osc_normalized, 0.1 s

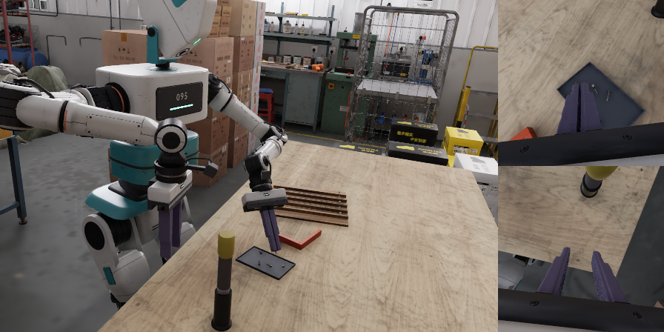R 420 -331 177, 0 0 -100, 34 -94 0, 38. L 509 8 52, 56 -37 -74, -59 -81 -4, 2. Base. Camera 982 -924 678, -50 80 -35, 83 55 7

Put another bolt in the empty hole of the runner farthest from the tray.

[0.000, 0.000, 0.000, 0.000, 0.000, 0.000, 0.41, -0.072, 0.129, 0.013, 0.075, 0.057, -0.028, 1.00, 0.000, 0.000, 0.000]
